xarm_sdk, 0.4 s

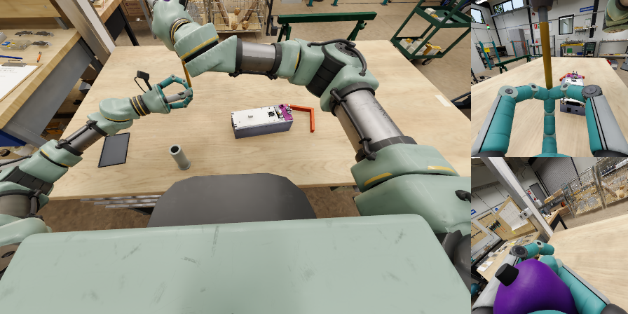R 614 165 366, 86 50 -4, 20 -41 -89, 9, tips 0 0 136, -14 -8 56, 18 -12 84. L 550 121 191, 41 -91 2, -82 -35 45, 0, tips 0 8 132, 5 -5 132, -8 -4 131. Base. Camera 92 -1 536, 49 -3 -87, -5 -100 0
right.set_servo_cartesian([613.6, 165.4, 366.2, -92.5, -26.9, -58.7])
right.set_gripper_position(55)
right.move_thumb(0.0, -0.5, 136.4)
right.move_index(-13.6, -8.1, 56.4)
right.move_middle(17.9, -12.0, 84.1)
left.set_servo_cartesian([549.9, 121.0, 191.1, 87.1, -63.4, 26.6])
left.set_gripper_position(0)
left.move_thumb(0.0, 7.5, 131.8)
left.move_index(5.2, -4.8, 131.8)
left.move_middle(-7.5, -4.4, 131.5)
base.move(0.0, 0.0, 0.0)

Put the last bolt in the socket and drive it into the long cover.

right.set_servo_cartesian([614.0, 165.6, 361.9, -92.1, -27.0, -58.9])
right.set_gripper_position(0)
right.move_thumb(0.0, 1.4, 135.2)
right.move_index(11.4, 11.9, 19.4)
right.move_middle(-22.6, 2.0, 21.1)
left.set_servo_cartesian([549.8, 121.1, 193.1, 87.1, -63.5, 26.6])
left.move_thumb(0.0, 4.4, 129.6)
left.move_index(1.4, -0.9, 128.2)
left.move_middle(-1.8, -1.3, 128.3)
base.move(0.1, -0.1, 0.0)
